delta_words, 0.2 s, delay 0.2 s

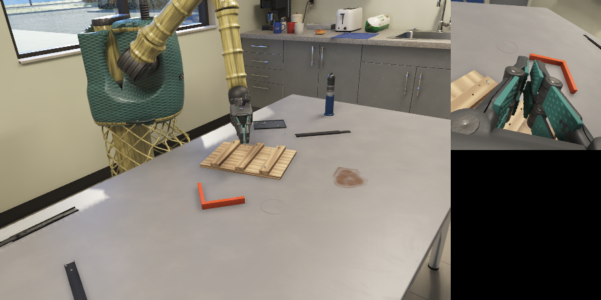R 36 486 1161, 3 34 -94, -100 0 -4, 6. Base. Camera 1374, -3 42 91, 100 6 0

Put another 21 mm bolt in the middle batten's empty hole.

R left 10 down 7 near 23 tipnear 6 ccw 3 close 6 B500500500
